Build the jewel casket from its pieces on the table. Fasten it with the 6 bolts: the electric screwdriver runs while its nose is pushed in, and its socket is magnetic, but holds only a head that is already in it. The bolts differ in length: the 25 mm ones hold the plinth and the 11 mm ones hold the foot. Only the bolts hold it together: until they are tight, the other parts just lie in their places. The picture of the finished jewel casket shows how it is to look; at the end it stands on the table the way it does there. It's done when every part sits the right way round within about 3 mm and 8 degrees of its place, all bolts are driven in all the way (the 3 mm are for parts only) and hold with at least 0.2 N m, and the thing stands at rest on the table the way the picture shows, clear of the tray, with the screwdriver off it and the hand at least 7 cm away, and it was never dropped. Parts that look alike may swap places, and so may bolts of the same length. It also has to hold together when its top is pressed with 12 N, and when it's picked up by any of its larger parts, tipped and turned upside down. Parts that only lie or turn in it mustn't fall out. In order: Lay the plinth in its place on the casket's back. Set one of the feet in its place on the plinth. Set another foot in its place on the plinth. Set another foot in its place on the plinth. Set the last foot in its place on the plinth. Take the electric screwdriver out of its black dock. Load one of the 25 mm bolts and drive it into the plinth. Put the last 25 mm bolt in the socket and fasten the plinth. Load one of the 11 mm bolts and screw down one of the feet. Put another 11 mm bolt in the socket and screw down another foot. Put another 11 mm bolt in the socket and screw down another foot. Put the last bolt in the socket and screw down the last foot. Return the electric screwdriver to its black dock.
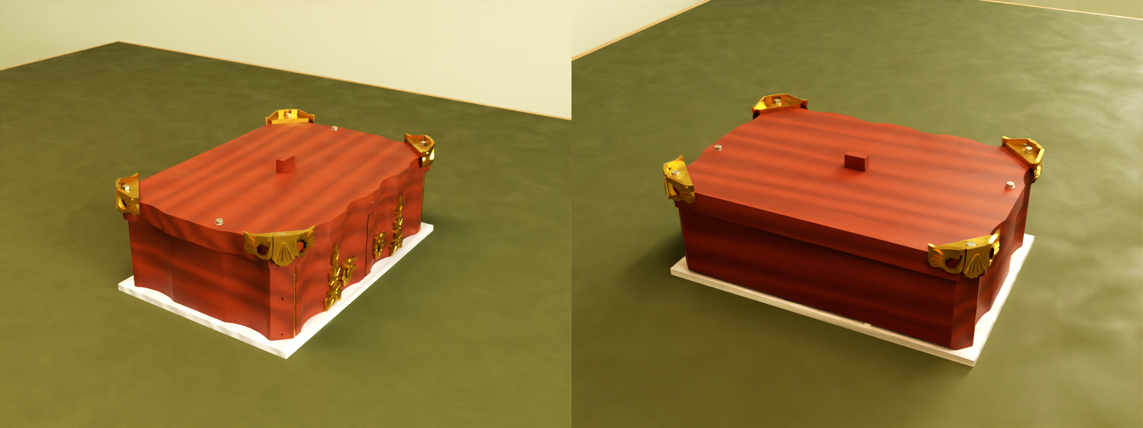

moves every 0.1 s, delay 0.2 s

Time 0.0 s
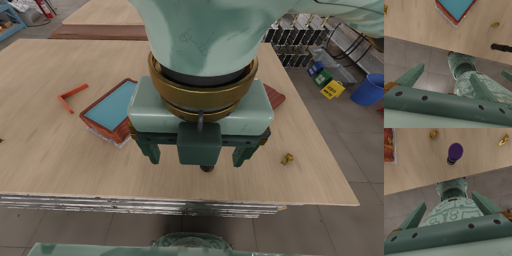C554 R502552273499600500600501496110e567514301 L428528277500600500600500496110e375492232 E502554

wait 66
R500498499e502494498 L500498499
R500492499e506476491 L500492498
R500484498501500500500e510459484 L500484497501500500500e500484497
R501478497e510454481 L500478497e500479497
R501477498e509458482 L500478499e500477499
R500482501e507466485 L500482501e500480501
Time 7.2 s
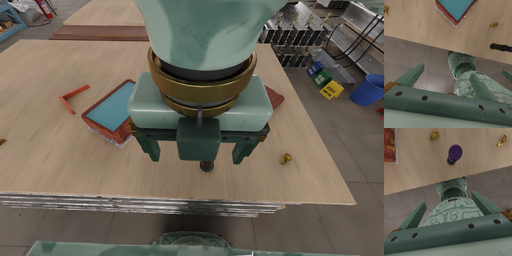C554 R502552275499600501600501496110e570503297 L428528278500600501600500495110e375490233 E502554

R500489502499500500500e504477490 L500489502499500500500
R500496501 L500496502
R500499501
hold
hold
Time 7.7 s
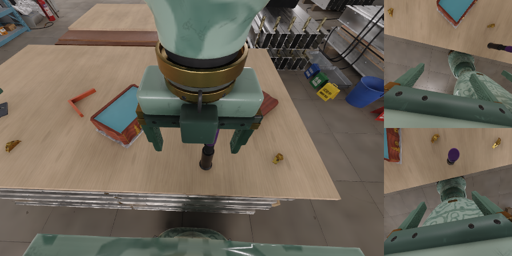C554 R502553279500600500600501496110e572501296 L428530283500600500600500496110e375492238 E502554

hold
hold
hold
hold
hold
R500501499 L501501500
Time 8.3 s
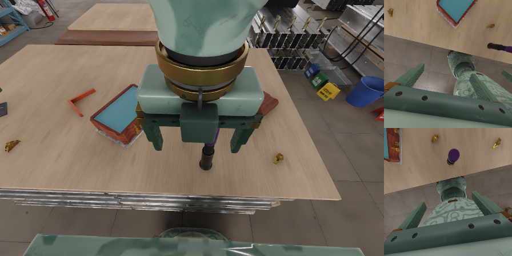C554 R502553279499600500600501496110e572501296 L428529283500600500600500496110e375491237 E502554

R500506500e501501499 L501506501e500508503
R500514501 L500514501e500516503
R500517502 L500518501e500520502
R500515500 L500515500
R500508498e500503500 L500507497e500510498
R500501497
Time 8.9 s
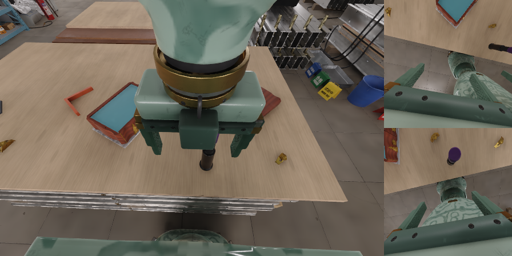C554 R502553277499600500600501496110e572499295 L428529281500600500600500496110e375492236 E502554

hold
hold
hold
hold
hold
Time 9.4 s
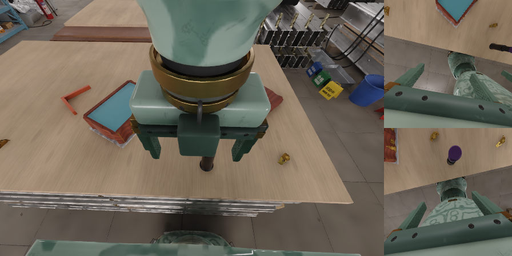C554 R502552275499600500600501496110e572497293 L428528279500600500600500496110e375491234 E502554

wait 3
L501500499
L502501500500499498500
L504501500500498495500e497505499
L506501501499497492500
L509502501499496489500e494509499
L512502502498495486500e493511498
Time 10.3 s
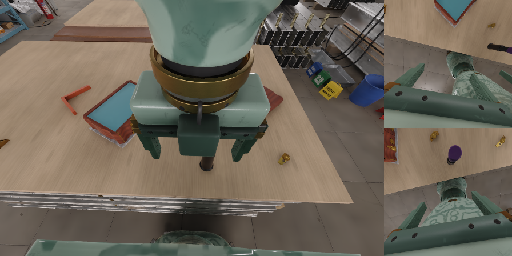C554 R502552275499600500600501496110e572497293 L429529279503600500600497497110e374493234 E502554

L515500502497493483500e492514499
L518498503497492480500e490518499
L521495504496490477500e489520500
L523491505493488474500e489523501
L525486507491487470500e489526502
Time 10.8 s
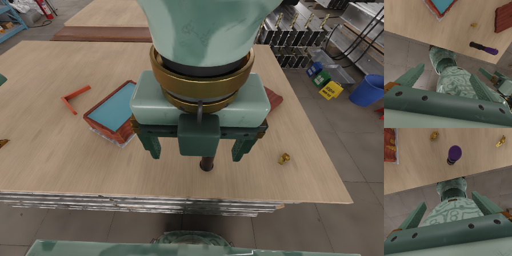C554 R502552275499600500600501496110e572497293 L438529281536593497593465511110e369502234 E502554

L526480510488486467500e489529503
L524472512485484464500e490532504
L520465516480483462500
L515459521476484460500e492537509
L507456527471484458500e494538510
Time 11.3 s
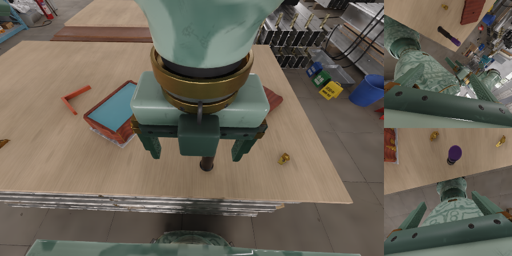C554 R502552275499600500600501496110e572497293 L450520285579561496557429541110e364513235 E502554

L498454534465485456500
L489457542459488455500e498542515
Re501501500 L480465552454491454500e502543518
L475477561450494455500
L475492564446498455500
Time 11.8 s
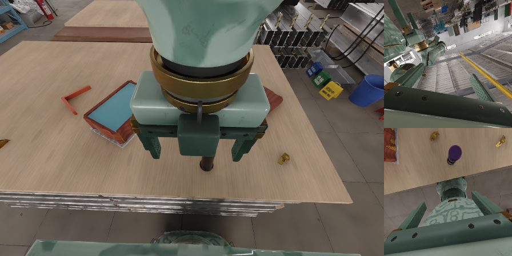C554 R502551274500600500600500496110e572496293 L451493304597479513480465592110e362536242 E502554

L478513568441503456500
L489528567439508459500
L503535556438514461500
L515534539440518464500
L520531526441518468500
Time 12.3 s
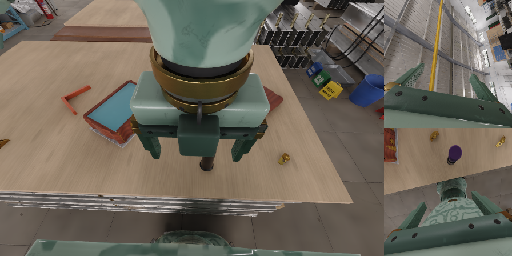C554 R502552275500600500600500496110e572497293 L441498340566450556503577564110e368555255 E502554

L520534521441513473500
L517542518444507481500e504489515
L513549513448502490500
L508551506451498496500e502482512
L504549498455496499500
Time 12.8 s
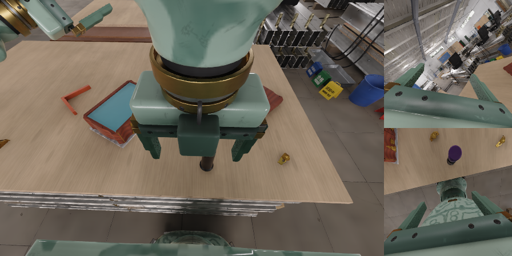C554 R502552275500600500600500496110e572497293 L450517354565487575552580469110e370553263 E502554

L500547490457494501500e502482510
L497544483459493504500
L493537477462493506500e503482509
L489532473465492507500
L485526472469491509500e502482506
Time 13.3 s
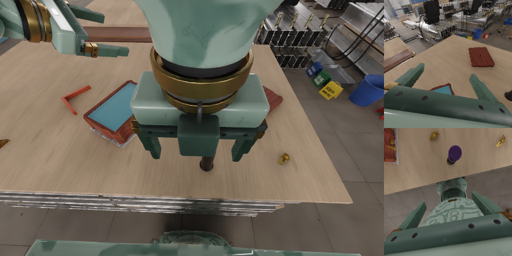C554 R502552275500600500600500496110e572497293 L452544352558549565559529425110e371544269 E502554

L483520472472492511500
L481514472475492512500
L480509473479492512500e503483503
L478506475481492512500
L478503477484493512500
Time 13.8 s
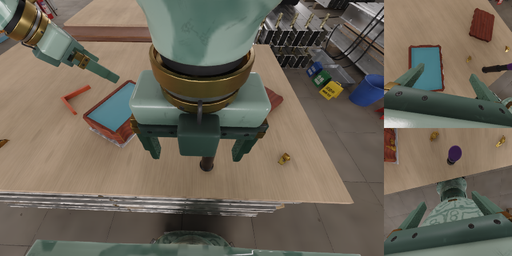C554 R502552275500600500600501496110e572497293 L442559335536588530571495430110e372533271 E502554

L480500481487494512500
L481498485489495511500
L482496487491496510500
L484495488493496509500
L486496491495497508500
